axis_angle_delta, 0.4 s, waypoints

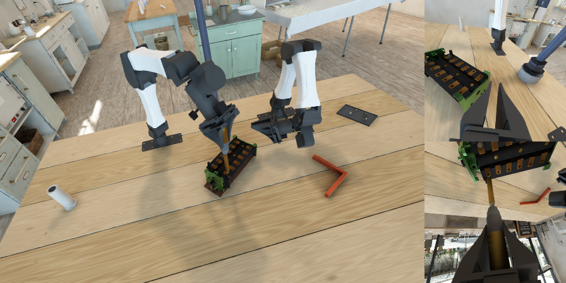R 387 -60 235, 50 39 -78, -61 80 1, 30. L 230 103 127, -35 -88 -32, -93 38 -4, 16. Camera 820 -148 682, -70 9 -70, 23 97 -11

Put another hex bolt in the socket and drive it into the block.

right position: 0.0 0.0 -0.2; rotation: -0.58 0.81 0.09 0.2; gripper: 2.5
